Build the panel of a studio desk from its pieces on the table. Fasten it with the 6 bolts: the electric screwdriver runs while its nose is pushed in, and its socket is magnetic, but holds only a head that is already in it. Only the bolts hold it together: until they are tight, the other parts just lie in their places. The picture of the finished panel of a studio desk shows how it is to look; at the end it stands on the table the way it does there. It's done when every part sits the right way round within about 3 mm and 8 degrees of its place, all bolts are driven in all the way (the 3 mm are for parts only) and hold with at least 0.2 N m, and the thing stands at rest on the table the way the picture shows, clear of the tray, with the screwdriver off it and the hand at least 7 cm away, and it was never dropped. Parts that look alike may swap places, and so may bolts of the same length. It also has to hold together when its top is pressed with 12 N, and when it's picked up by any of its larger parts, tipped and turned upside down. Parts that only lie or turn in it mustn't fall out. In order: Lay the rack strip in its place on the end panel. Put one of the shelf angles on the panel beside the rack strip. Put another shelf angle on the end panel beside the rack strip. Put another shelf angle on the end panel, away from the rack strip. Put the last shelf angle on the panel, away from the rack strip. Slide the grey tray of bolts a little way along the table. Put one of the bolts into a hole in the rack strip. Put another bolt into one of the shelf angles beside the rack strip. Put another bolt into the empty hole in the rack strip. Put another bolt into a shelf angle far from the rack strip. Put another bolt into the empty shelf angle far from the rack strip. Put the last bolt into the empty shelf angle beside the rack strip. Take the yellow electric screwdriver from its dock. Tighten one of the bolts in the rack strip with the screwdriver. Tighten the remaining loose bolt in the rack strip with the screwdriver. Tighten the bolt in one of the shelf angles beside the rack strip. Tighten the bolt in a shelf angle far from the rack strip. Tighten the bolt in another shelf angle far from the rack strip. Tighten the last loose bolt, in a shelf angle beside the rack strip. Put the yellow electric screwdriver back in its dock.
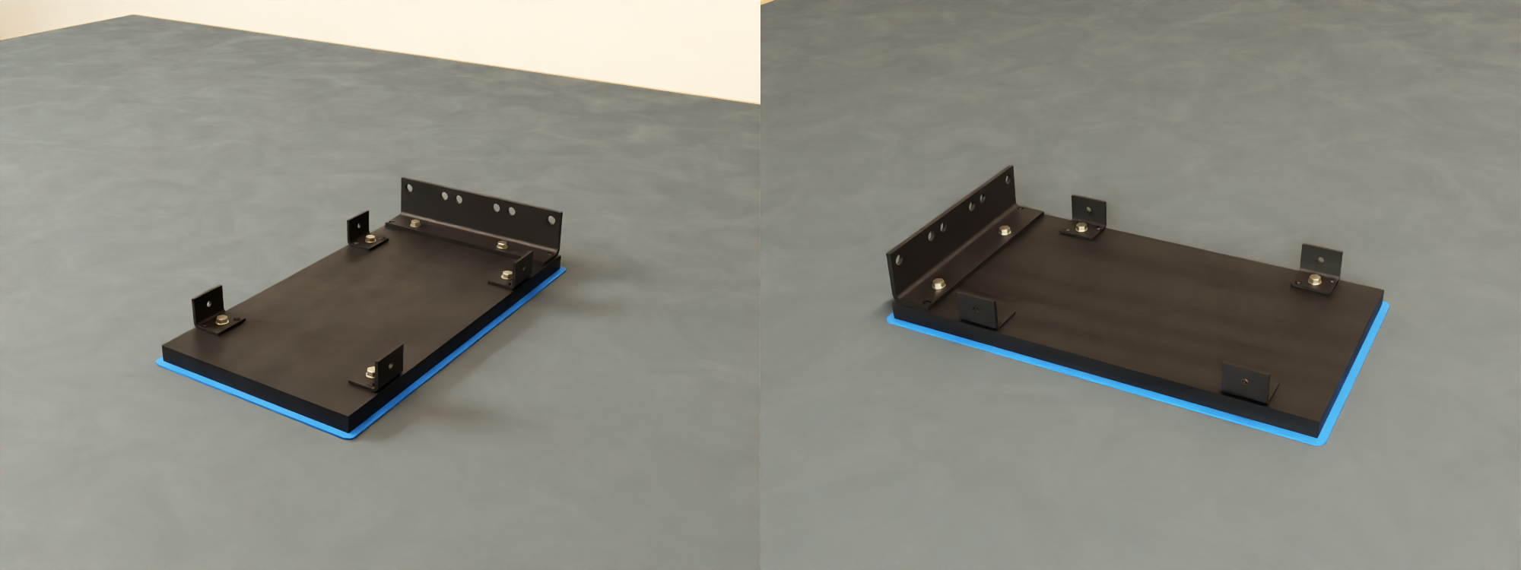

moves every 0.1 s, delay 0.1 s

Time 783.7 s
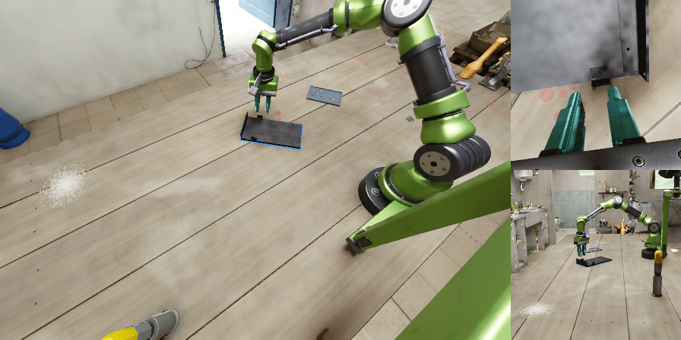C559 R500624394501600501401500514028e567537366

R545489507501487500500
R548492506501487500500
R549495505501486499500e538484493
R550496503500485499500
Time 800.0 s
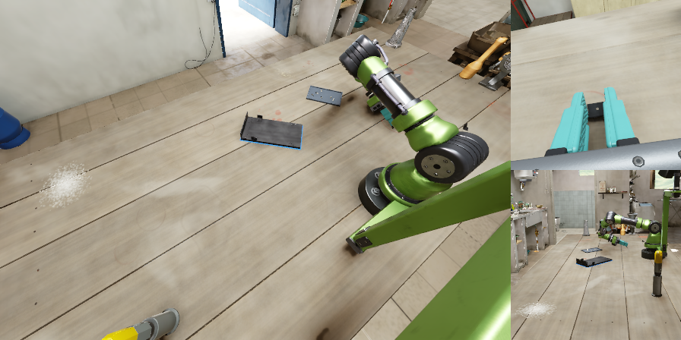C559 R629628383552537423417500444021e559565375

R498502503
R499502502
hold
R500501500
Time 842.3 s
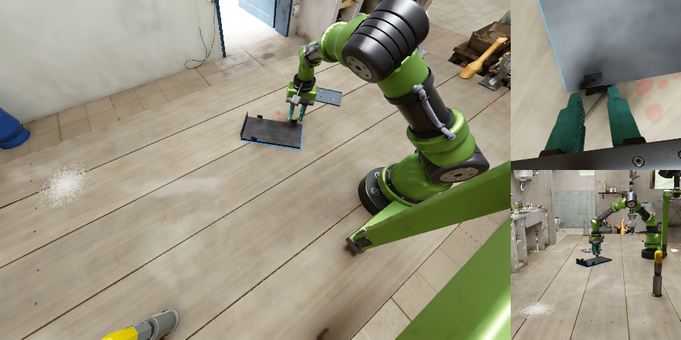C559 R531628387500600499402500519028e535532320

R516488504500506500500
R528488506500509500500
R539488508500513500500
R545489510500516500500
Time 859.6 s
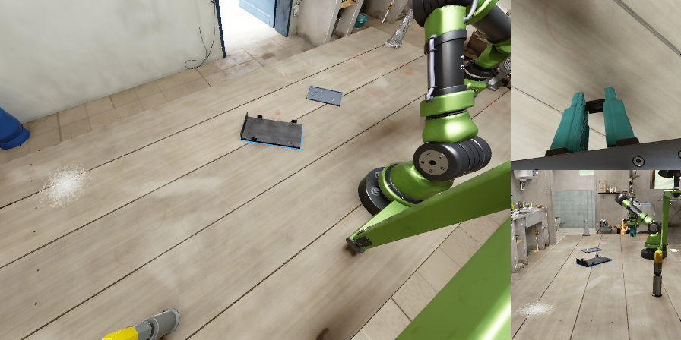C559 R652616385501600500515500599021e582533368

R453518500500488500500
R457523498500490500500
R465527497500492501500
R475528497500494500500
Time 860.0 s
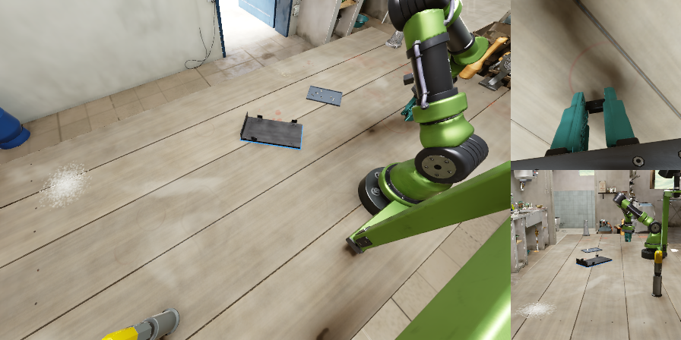C559 R632624384501600501498499600021e566532362

R486523498500496500500
R494515499
R499508500
R500504501
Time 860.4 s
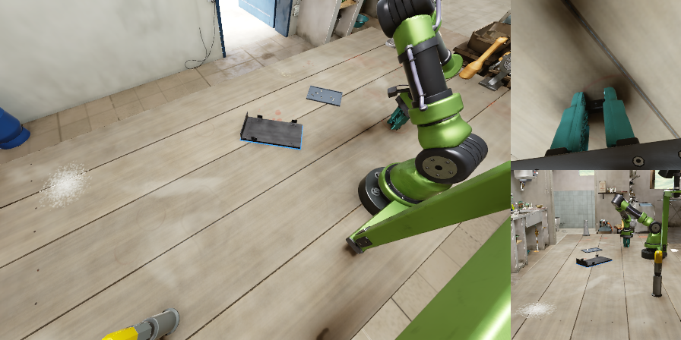C559 R626633383501600500493500600021e562535362

R501503501
hold
hold
hold
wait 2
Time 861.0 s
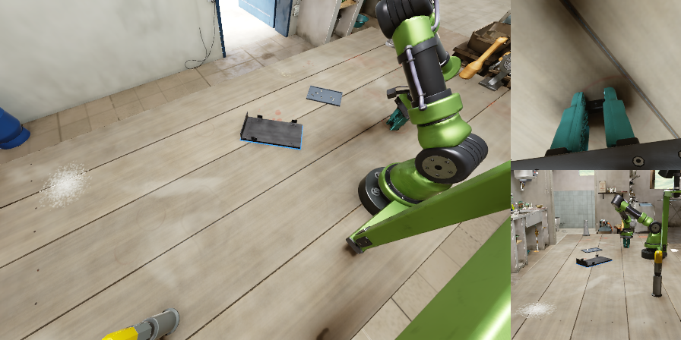C559 R627634384501600501493500600021e563536363

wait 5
R500500500500500500514
R500500500500500500513
hold
hold
hold
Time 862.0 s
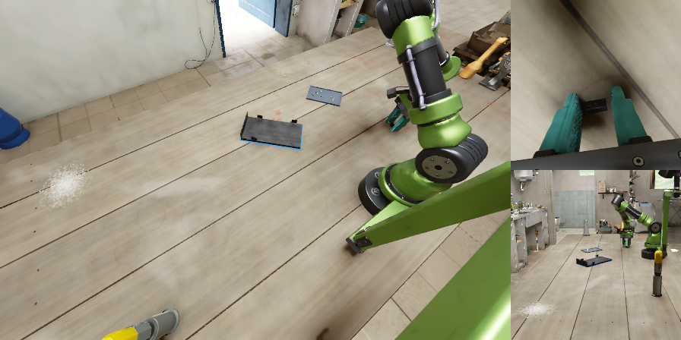C559 R627634384501600501493500600035e563536363

R501494500500500503500
R502486500499500507500
R503483499499500515500
R504482499499500522500e548485506
R505484500499500523500
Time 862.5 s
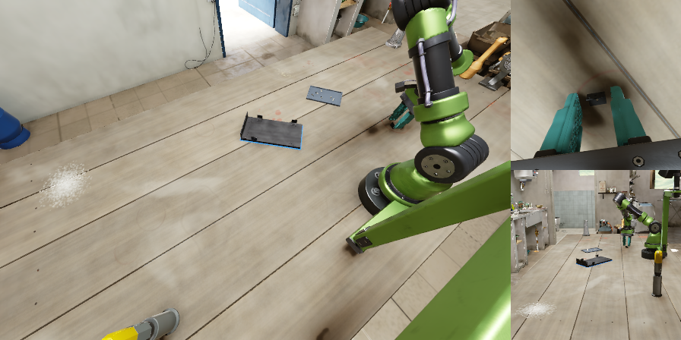C559 R627629384489599499493500600034e571532363

R504489501499500521500
R502498501499500514500
R501507500500500507500
R500509500500500503500
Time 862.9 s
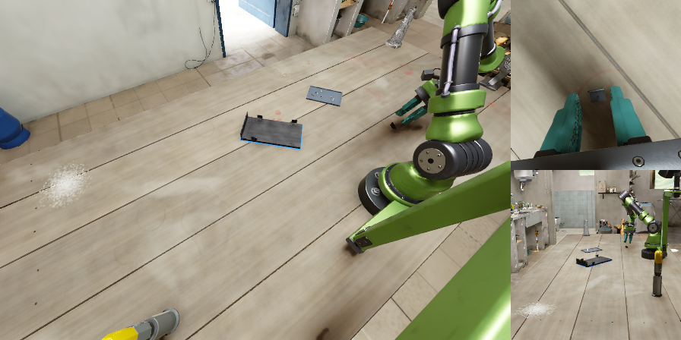C559 R629625384460592498493500600034e589530366

R500506500
hold
hold
hold
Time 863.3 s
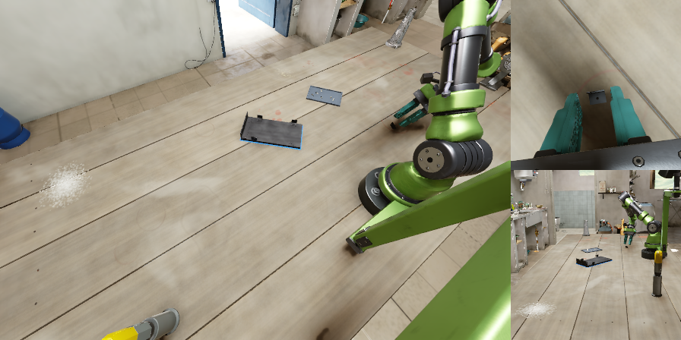C559 R629627384458591498493500600034e591531368

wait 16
R500501500500500500497
R500503500
R500506500500499501507
R500509499
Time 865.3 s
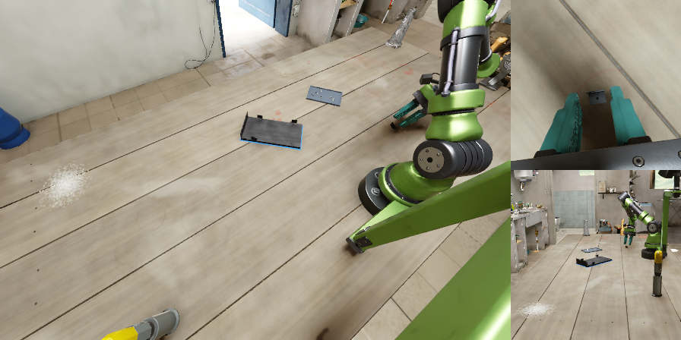C559 R629628384458591497493500600034e591532368

R500510499
R500509500
R500507501
R500504501
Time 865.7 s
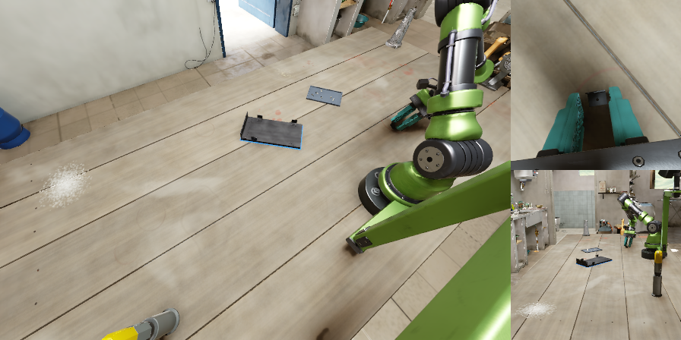C559 R629632384457590497492500600031e593534370

R500502500
hold
hold
R500500500500500500497
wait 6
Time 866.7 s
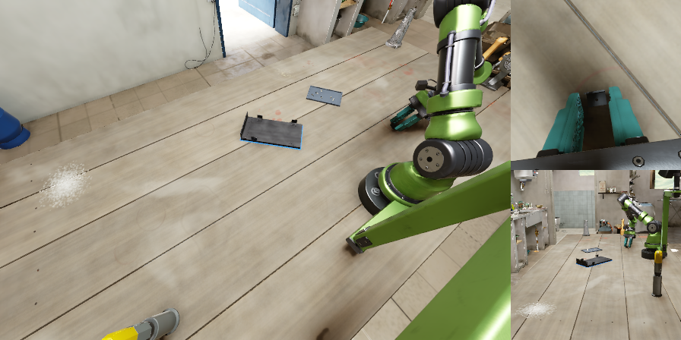C559 R629633384457590497492500600031e593535371

hold
R500500500500500500497
hold
R500500500500500500497
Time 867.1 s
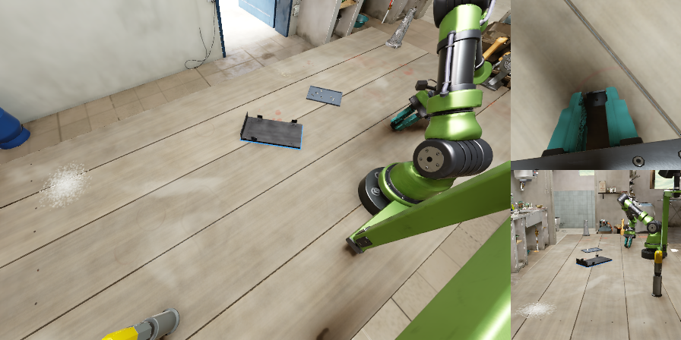C559 R629633384457590497492500600025e593535371

hold
R500500500500500500497
hold
R500500500500500500497
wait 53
Re508492494
Re517484487
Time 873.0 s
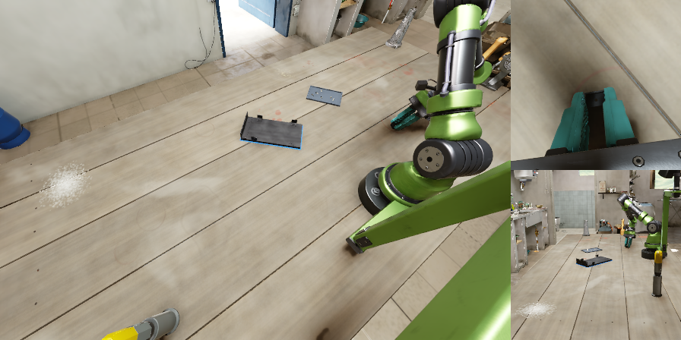C559 R629633384457590497492500600021e593535371

Re521482484
Re522483483
Re522485483
Re521488484
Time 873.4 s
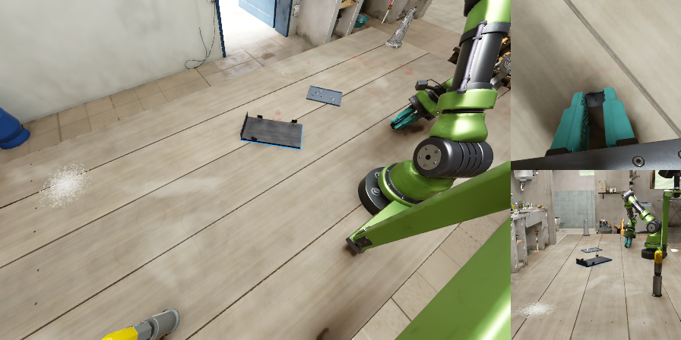C559 R629633384457590497492500600021e601528365

Re521489484
Re521491484
Re520493485
Re520494485
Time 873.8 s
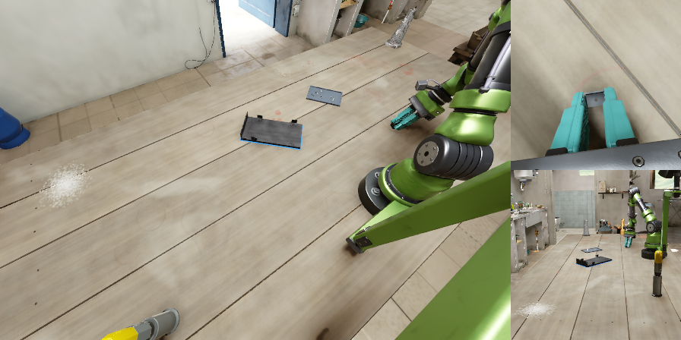C559 R629633384457590497492500600021e611523358

Re520495485
Re518497486
R500498500
R499493501500499500500
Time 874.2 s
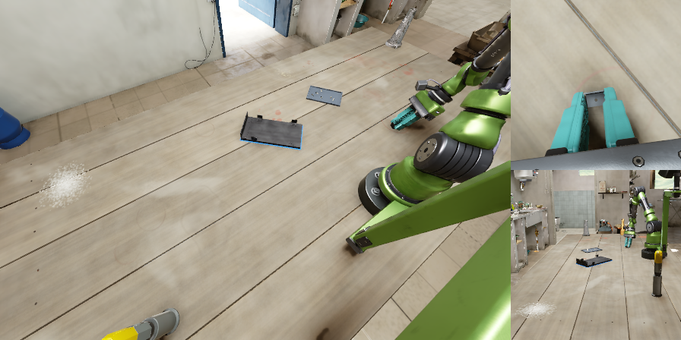C559 R629633384457590497492500600021e619521351

R495486503500497500500
R489479507500494500500
R481473512500490500500
R474469516500487499500
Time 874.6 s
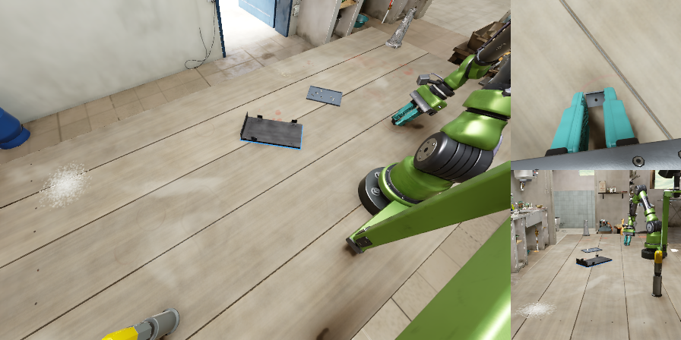C559 R627627385458590495488499599021e616518349

R467471518500484498500
R462479517501481496500
R459487516503480492500
R458493516506480487500
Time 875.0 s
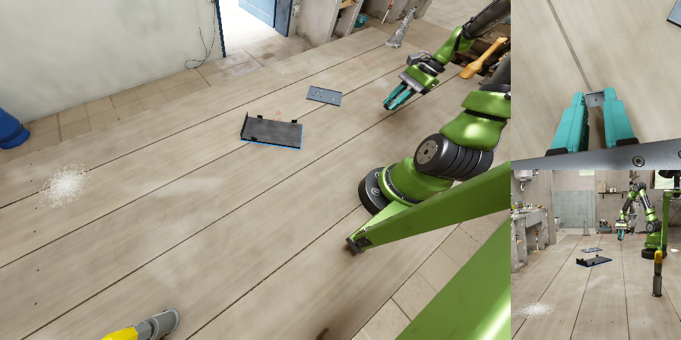C559 R613616392464592486464500593021e607514346

R461497515509481484500
R466499511512484482500
R470501508515486481500
R474502507516488481500
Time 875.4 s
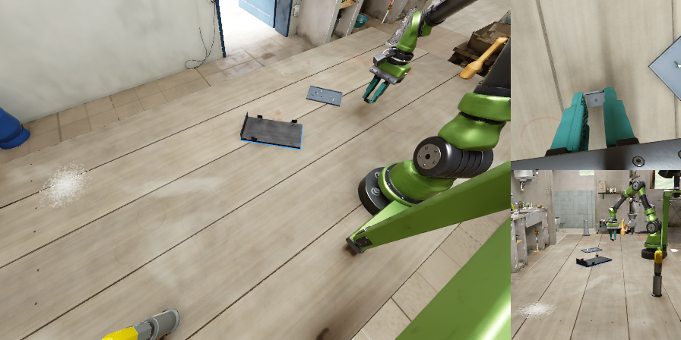C559 R596614398489599492440500580021e596510341

R476503506517489481500
R477504504518490481500
R478506503519490482500
R478509503520490484500
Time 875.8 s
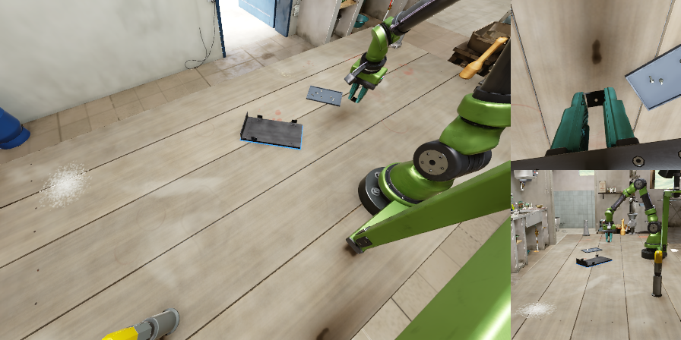C559 R585615400518597518426501568021e586508333

R478512502520490485500
R480514501519491486500e463510502
R481516501519491488500
R481520502520491488500
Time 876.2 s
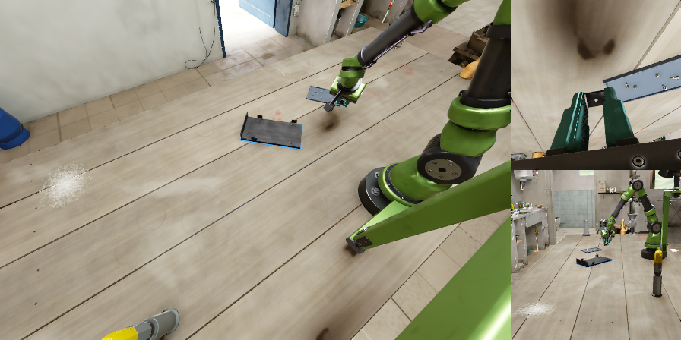C559 R576620401534581549417501556021e573510331

R479523503520490489500
R485519502515493493500
R494514500507497498500
R498508500502499500500
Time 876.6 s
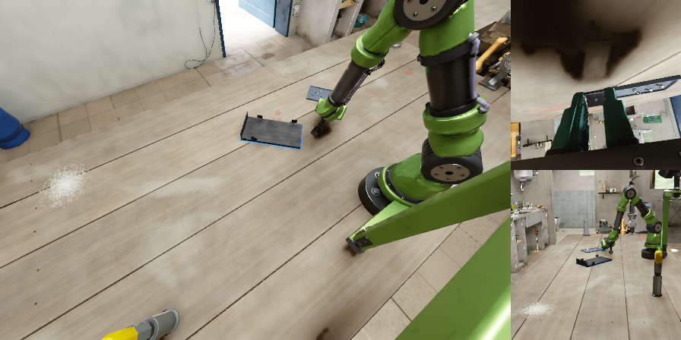C559 R568629401537559572411500545021e550522333

R500504500
R500502500
hold
hold
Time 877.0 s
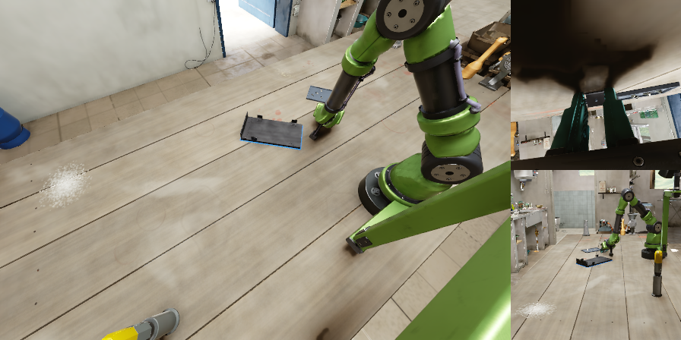C559 R568632401536557574410500544021e548525334

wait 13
R501500500500500500515
R501500500500500500512
R500500500
hold
hold
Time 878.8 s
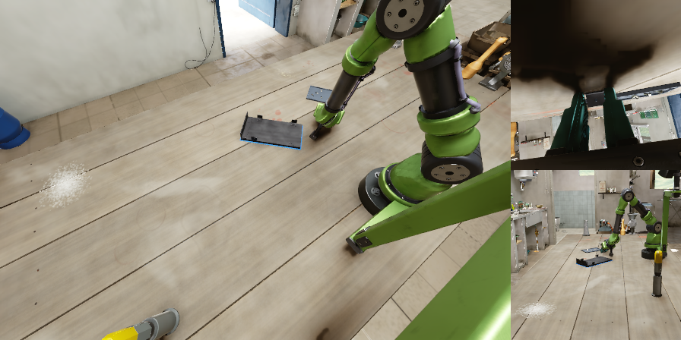C559 R568632401536557574410500544021e548525334

hold
hold
R500497501499500500500
R500492502497500501500
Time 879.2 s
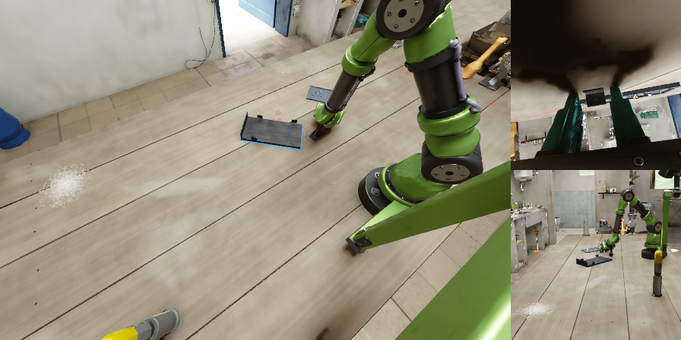C559 R568632401536558573410500544033e548525334

R502492503492500504500
R503494504486500507500
R503497504482500509500
R502498503480500510500
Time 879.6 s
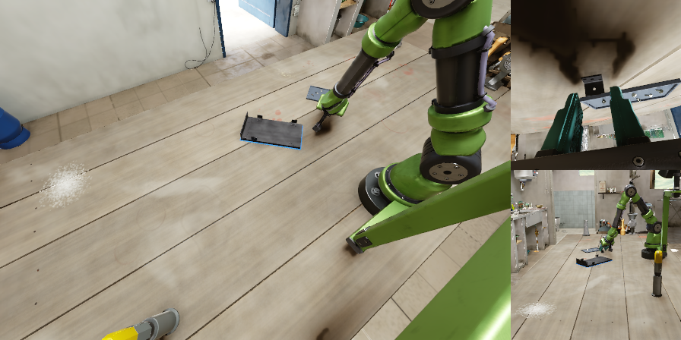C559 R569629403531571563410500544033e557518334

R501499502481500510500e539488511
R500499502482500510500
R501499501481500509500
R501499501480499510500
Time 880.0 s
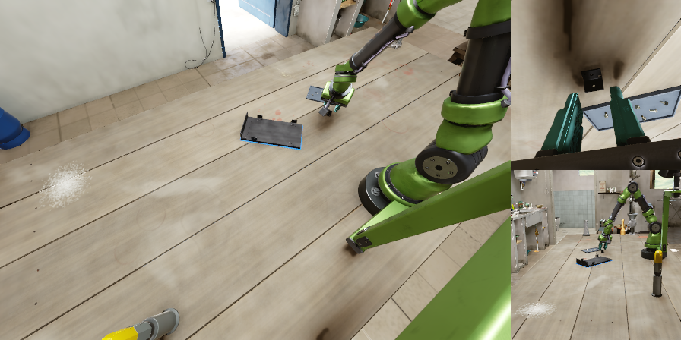C559 R569628404520589540411500545033e573513339

R502499502479499511500
R501500502480500510500
R501500500482500509500
R500500500485499508500
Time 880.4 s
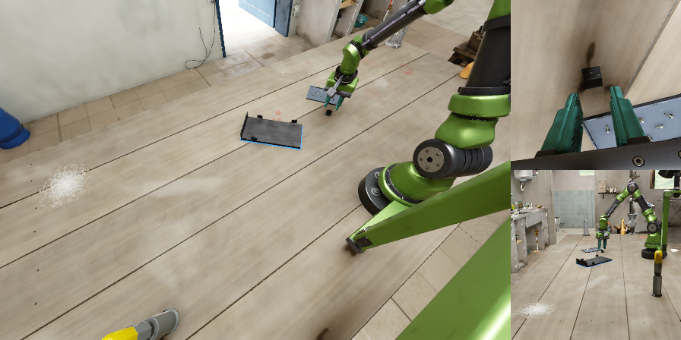C559 R569628404506599512410500545033e588514348

R500501501489499506500
R500502500493500503500
R501503500497500501500
R501502500499500501500
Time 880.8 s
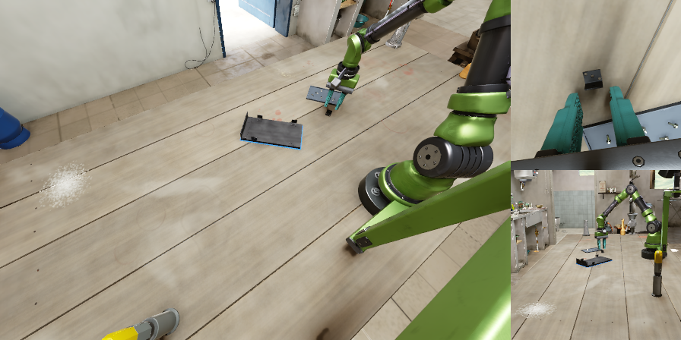C559 R569628405499600497410500544033e593518354

hold
R500500500
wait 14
R500501500500500500497
R500504499
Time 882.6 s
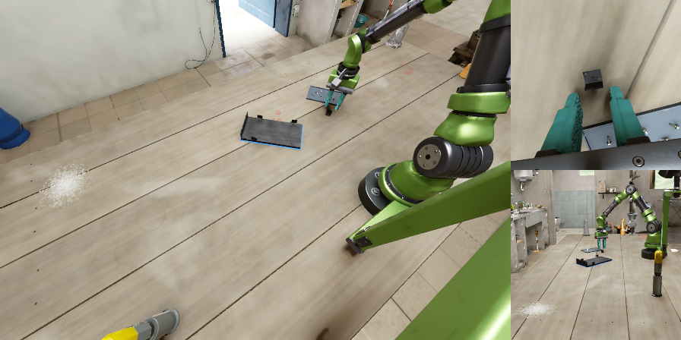C559 R570628405498600496410500544033e594518354

R500507499500500500507
R500509499501500499500
R500509499
R499508500
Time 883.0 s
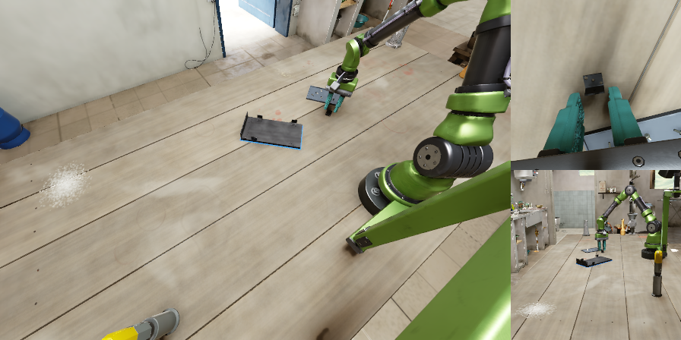C559 R570632404499600497410500544030e593519355

R500506500
R500503500
R500502500
hold
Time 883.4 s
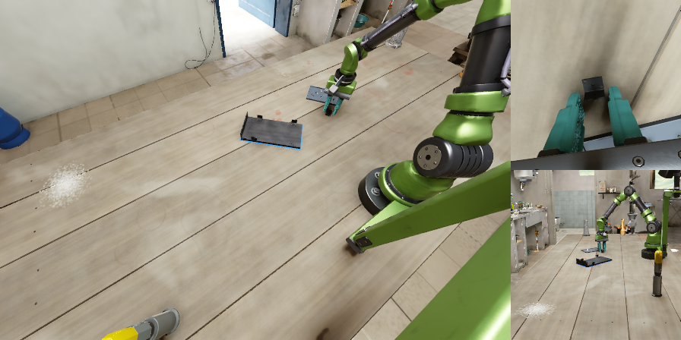C559 R569634404499600497410500544030e593520357

hold
R500500500500500500492
hold
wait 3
R500500500500500500492
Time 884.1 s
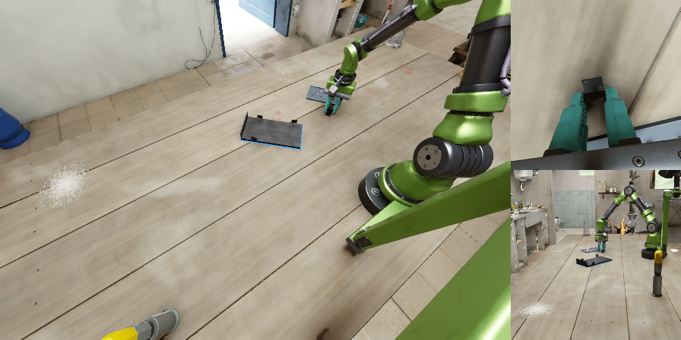C559 R569634404499600497410500544022e593520357

hold
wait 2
R500499500500500500492
hold
R500500500
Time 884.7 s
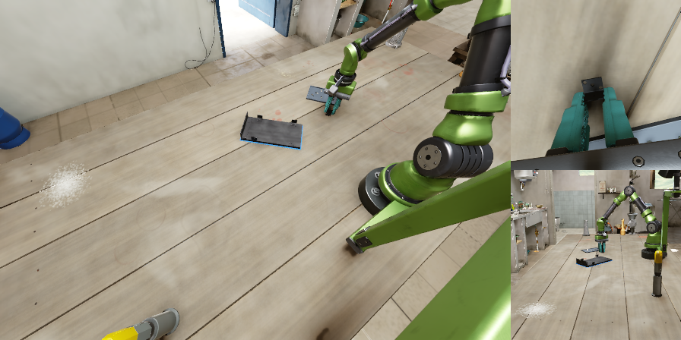C559 R569634404499600497410500544020e593520357

hold
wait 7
R500498500
R500493501500498500500
R499487500500493500500
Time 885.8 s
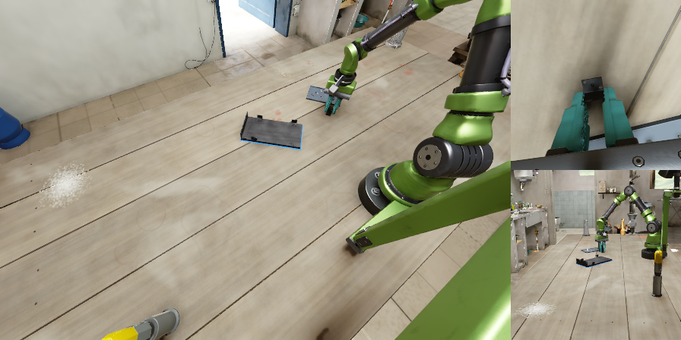C559 R569633404499600497410500544020e593520357

R495482497500487500500
R491479493500481500500
R486479489500475500500
R484480487500473500500
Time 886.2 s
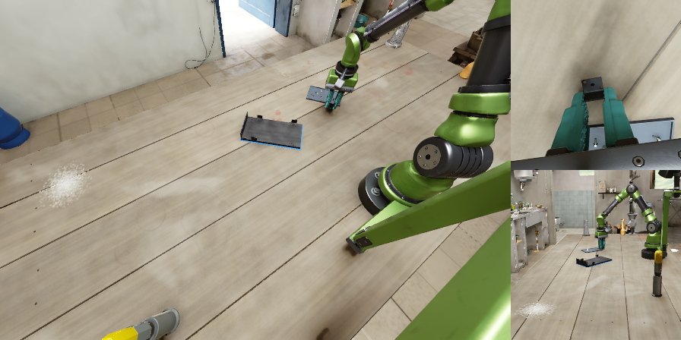C559 R567625402499600498402500522020e593517352

R484483487500472500500e503493489
R485486488500472500500
R485489488500472500500
R485491487500472500500
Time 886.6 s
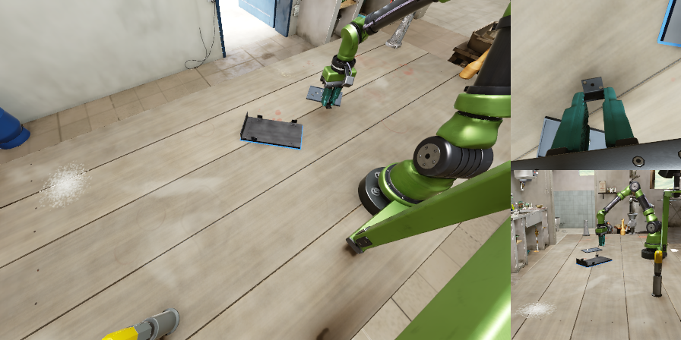C559 R560618396500600498402500479020e594513347

R485493487500473500500
R484495488500473500500
R484497488500472501500
R484498488500472501500
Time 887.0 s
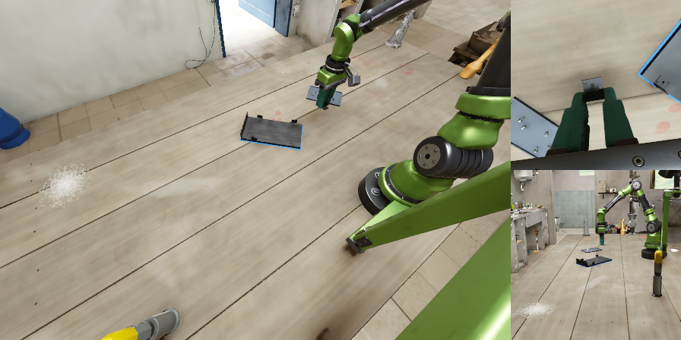C559 R553615391501600498420500441020e593512344

R485499488500472500500
R485500487500472500500
R485500486500473500500
R485500486500473500500
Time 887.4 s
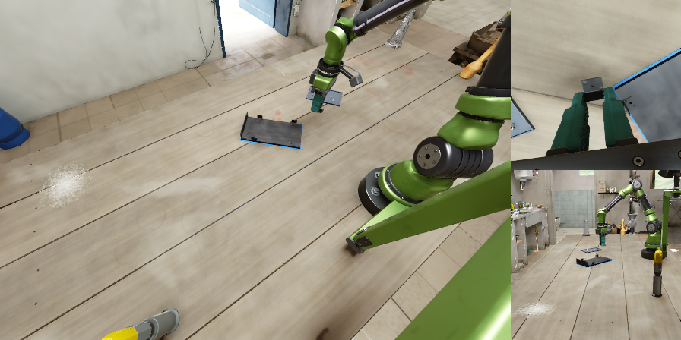C559 R546615385501600499452500412020e592511343

R485500485500472501500
R486500485500472501500e501501502
R486500485500472500500
R486501483499472500500
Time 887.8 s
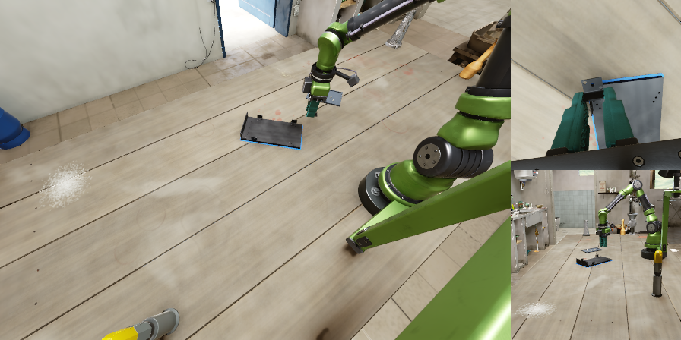C559 R540615378501600500492500400020e592511343

R487501482500473500500
R487501483500473501500
R487502483500472501500
R488502482499472500500
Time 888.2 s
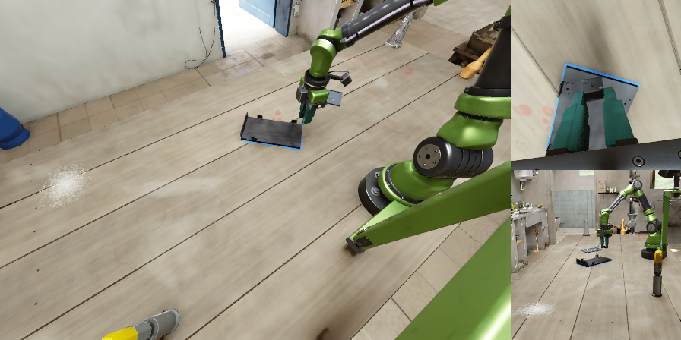C559 R534615371500600500534500406020e591512343

R488502482499472500500
R489503482500473500500
R489505481500473501500
R489506481500472501500e497505509
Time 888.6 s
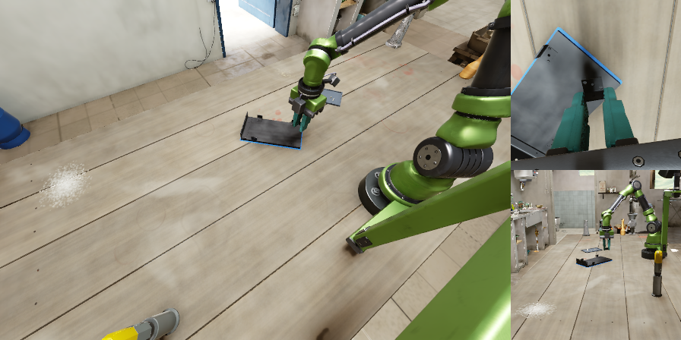C559 R529617363501600500570500429020e589512345

R490507480500472500500
R491508480500473500500
R492510482499476500500
R494512486499480500500
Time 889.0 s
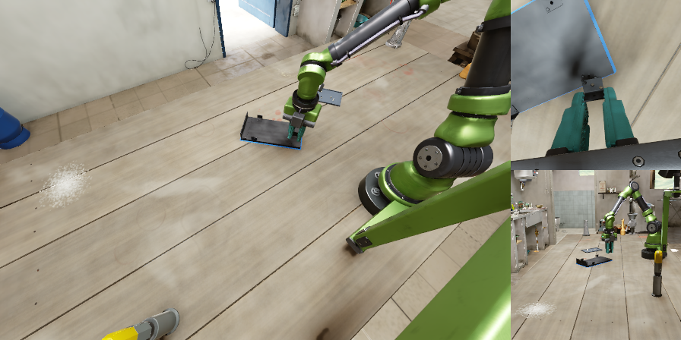C559 R525620354500600500593500463020e587515348

R497513493500486500500
R499512497500492500500
R500508499
R500505500500499501500
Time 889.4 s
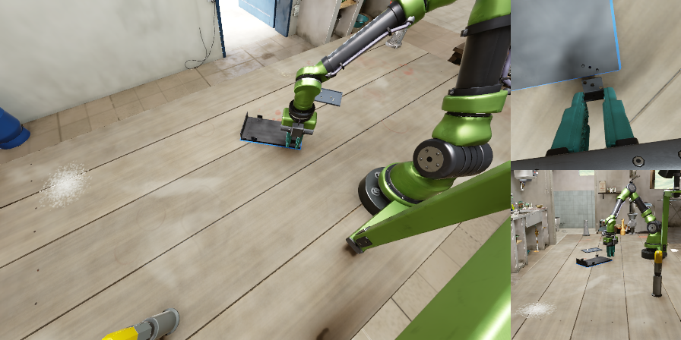C559 R524625351501600499598499481020e584518352

hold
R501500500500500500500
hold
R500500500
hold
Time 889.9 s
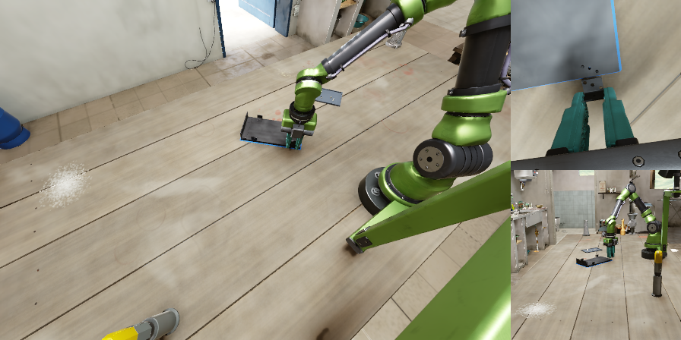C559 R524626351500600499598500482020e583518352

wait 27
R500501501
R500503503
R500505504501500500500
R501507505502499500500
R501507505
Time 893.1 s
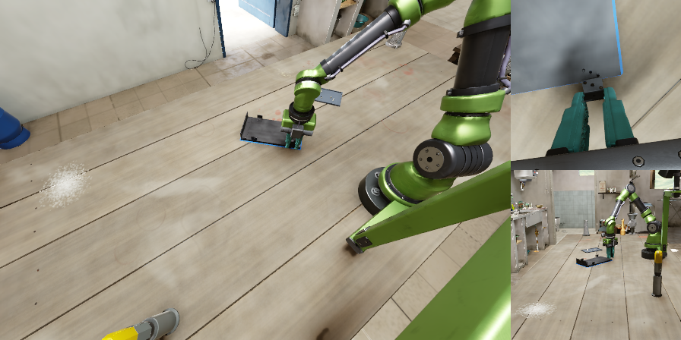C559 R524627352500600500598500482020e583519353

R501506504501500500500
R500504502
R500503501
hold
